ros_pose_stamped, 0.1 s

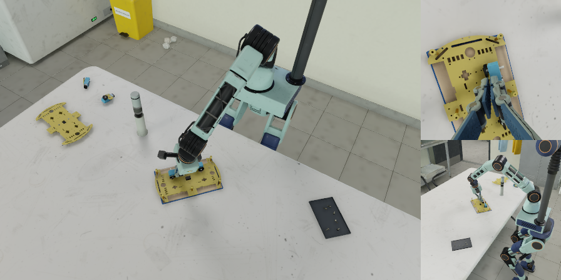R 557 -54 814, -10 -31 -94, -62 -72 31, 2. Base. Camera 1087 371 1830, -55 -31 -77, -52 85 3
pose: {position: {x: 0.5574, y: -0.0543, z: 0.8142}, orientation: {x: 0.927, y: -0.336, z: 0.004, w: 0.167}}
gripper: {position: 0.0018}
base: {forward: 0.0000, left: 0.0000, turn_left: 0.000}

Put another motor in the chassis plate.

pose: {position: {x: 0.5533, y: -0.0573, z: 0.8147}, orientation: {x: 0.933, y: -0.344, z: 0.013, w: 0.103}}
gripper: {position: 0.0000}
base: {forward: 0.0000, left: 0.0001, turn_left: 0.000}
